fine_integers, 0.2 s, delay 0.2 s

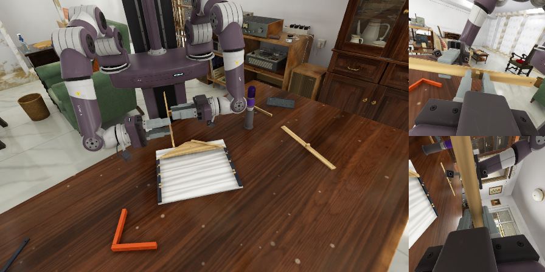R 469 -14 1015, 0 100 1, 1 -1 100, 26. L 397 19 1016, -1 -100 0, -100 1 1, 25. Base. Camera 1050 -6 1423, -76 15 -63, 23 97 -5
46927,-1395,101510,-109,-22109,-22245,2604,39716,1904,101600,12040,-12132,11915,2453,0,0,0

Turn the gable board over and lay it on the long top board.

46892,-1342,101527,-110,-22114,-22239,0,39643,1246,101582,12058,-12117,11914,0,2,6,-1
